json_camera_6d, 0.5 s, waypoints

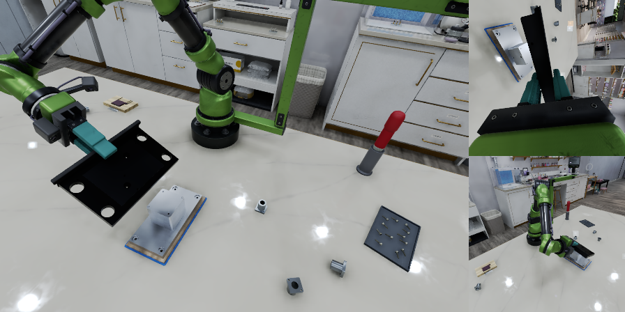R -247 -3 441, 74 66 8, 48 -44 -76, 27. Camera 500, 6 -74 -67
{"arm": {"position": [-0.247, -0.003, 0.441], "rotation": [0.470, -0.608, 0.641, 0.477, -0.436, -0.763], "gripper": 0.027}}

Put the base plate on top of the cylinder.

{"arm": {"position": [-0.210, 0.034, 0.472], "rotation": [0.403, -0.610, 0.683, 0.182, -0.678, -0.712], "gripper": 0.018}}
